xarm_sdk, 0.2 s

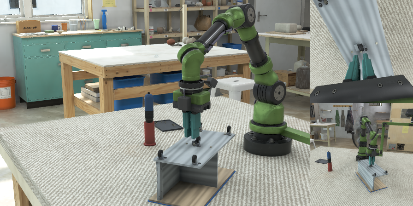R 421 142 167, -4 -3 -100, -41 91 -1, 12. Camera 1087 1149 540, -46 -85 -23, -88 48 -2
arm.set_servo_cartesian([420.9, 141.9, 167.0, -179.4, -2.8, -155.5])
arm.set_gripper_position(109)

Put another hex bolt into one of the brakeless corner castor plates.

arm.set_servo_cartesian([419.8, 140.8, 168.9, -179.4, -2.8, -155.8])
